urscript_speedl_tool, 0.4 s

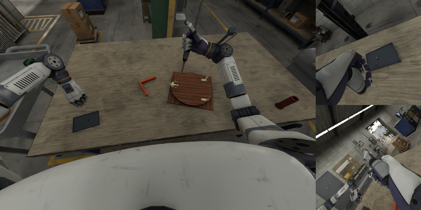R 95 274 484, -91 -9 -41, -39 -17 90, 0, tips 68 94 80, 22 35 64, 5 32 59, -11 29 55, -27 35 67. L -431 511 306, -7 99 11, -53 -13 84, 0, tips 17 -38 106, 19 -56 108, 6 -43 74, -9 -40 66, -22 -39 59. Base. Camera 605, 0 87 50, 100 0 0

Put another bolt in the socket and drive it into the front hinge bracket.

speedl(in_tool([0.071, 0.002, 0.120, 0.18, 0.29, -0.10]), a=5) # right
rq_move(255) # right
set_thumb([0.000, 0.000, 0.000]) # right
set_index([0.000, 0.000, 0.000]) # right
set_middle([0.000, 0.000, 0.000]) # right
set_ring([0.000, 0.000, 0.000]) # right
set_little([0.000, 0.000, 0.000]) # right
speedl(in_tool([0.016, -0.033, 0.008, 0.18, 0.17, -0.84]), a=5) # left
rq_move(255) # left
set_thumb([0.000, 0.000, 0.000]) # left
set_index([0.000, 0.000, 0.000]) # left
set_middle([0.000, 0.000, 0.000]) # left
set_ring([0.000, 0.000, 0.000]) # left
set_little([0.000, 0.000, 0.000]) # left
set_base([0.000, 0.000, 0.000])
